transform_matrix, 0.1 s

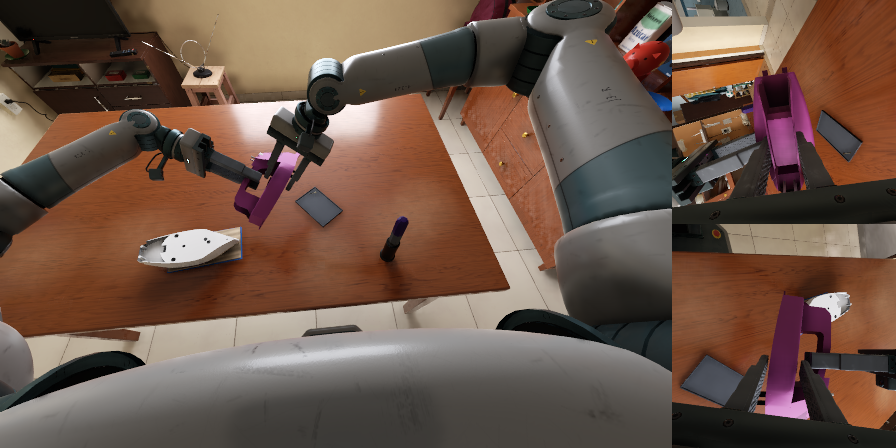R 540 98 242, -1 50 -87, 35 81 47, 48. L 553 166 228, -25 -85 -45, 23 40 -89, 36. Base. Camera 123 -5 710, 50 -5 -86, -9 -100 0
right matrix: -0.938 0.346 -0.011 0.540 0.294 0.815 0.499 0.098 0.182 0.465 -0.866 0.242; gripper: 0.048
left matrix: -0.938 0.234 -0.255 0.553 0.332 0.401 -0.854 0.166 -0.097 -0.886 -0.454 0.228; gripper: 0.036
base: 0.000 0.000 0.000

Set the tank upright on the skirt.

right matrix: -0.938 0.346 -0.011 0.540 0.294 0.815 0.499 0.093 0.182 0.465 -0.866 0.249
left matrix: -0.938 0.235 -0.255 0.553 0.332 0.397 -0.856 0.166 -0.100 -0.887 -0.450 0.229; gripper: 0.000
